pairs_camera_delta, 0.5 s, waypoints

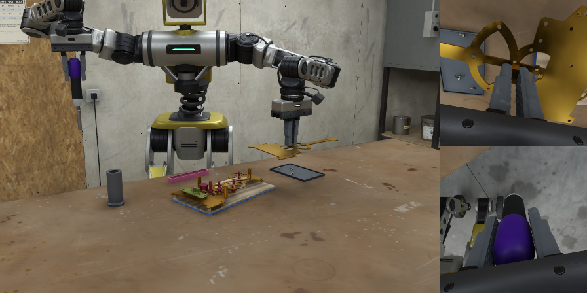R -420 -203 1322, 1 97 26, -97 7 -22, 34. L 201 -16 1299, 1 96 27, -85 15 -51, 7. Base. Camera 450, -1 -97 -25

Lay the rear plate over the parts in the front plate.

R: position x=+0 y=-1 z=+0 grip=-34 | L: position x=-176 y=+20 z=-71 rotation rx=+3.8 ry=-8.4 rz=-8.5 grip=-7 | base forward=+0 left=+0 turn_left=+0.0
